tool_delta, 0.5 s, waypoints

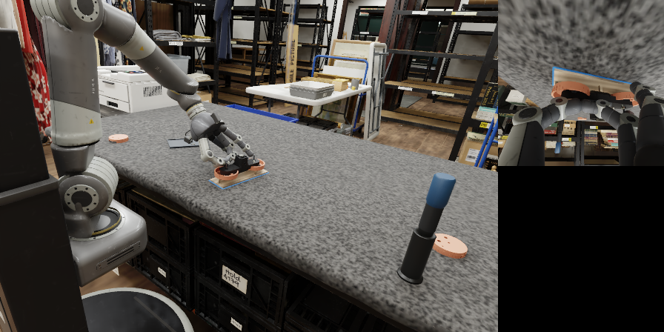R -46 376 879, 56 75 -35, 53 0 85, 0, tips 0 -10 158, 30 95 176, 0 8 160, -30 95 176. Base. Camera 427, 3 40 92, 100 -7 0

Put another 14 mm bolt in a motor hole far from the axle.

R500499498500494500500t500510494i500500500m500485491r500500500
